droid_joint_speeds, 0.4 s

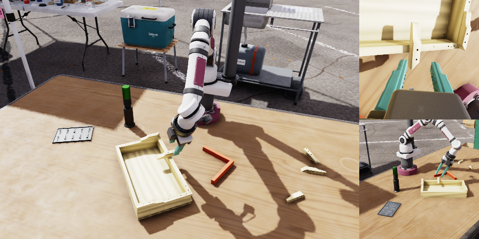R joints -7 45 89 -40 84 42, 361 -15 91, -37 -30 -88, -68 -56 47, 36. Camera 1044 201 688, -79 -23 -56, -29 96 2

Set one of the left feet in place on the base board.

[0.42, -0.60, 0.83, 0.92, -1.33, -0.24, 0.55]
